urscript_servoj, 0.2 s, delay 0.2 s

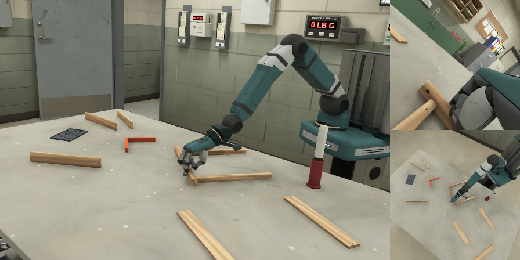R joints -7 45 100 -23 0, 733 98 24, 36 4 -93, 93 12 36, 0, tips 21 44 80, 17 50 125, 6 43 75. Torso joints 508. Base. Camera 1109 1094 501, -35 -89 -29, -93 35 6
servoj([-0.1224, 0.7793, 1.7482, -0.4014, -0.0030])
rq_move(255)
set_thumb([0.021, 0.044, 0.080])
set_index([0.017, 0.050, 0.125])
set_middle([0.006, 0.043, 0.075])
set_torso([0.508])
set_base([0.000, 0.000, 0.0000])

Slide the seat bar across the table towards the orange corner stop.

servoj([-0.1648, 0.6990, 1.9110, -0.4828, 0.0009])
set_thumb([0.021, 0.044, 0.081])
set_index([0.018, 0.045, 0.124])
set_middle([0.006, 0.043, 0.074])
